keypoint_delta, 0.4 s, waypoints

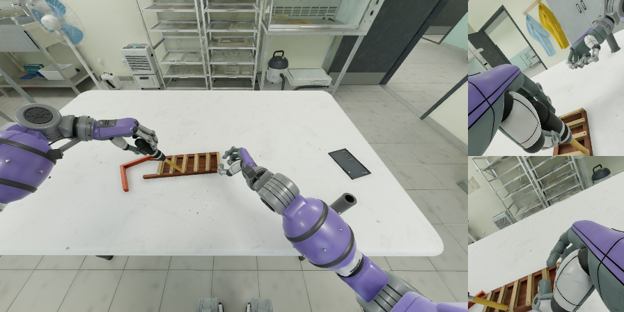R -43 401 310, -84 49 24, 28 -1 96, 11, tips 18 29 106, 18 66 108, 6 43 74, -10 40 66. L -267 361 335, 40 91 12, -84 42 -33, 22, tips 15 -24 124, 24 -62 125, 6 -61 126, -10 -43 56. Base. Head 0 50. Camera 1307, 0 77 64, 100 0 0

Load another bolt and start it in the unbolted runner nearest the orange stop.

R500500500499500496502500504t499499500i499500500m500500500r500500500 L555484521469504488447527479t502477493i499509497m500511496r500500500 B500500500
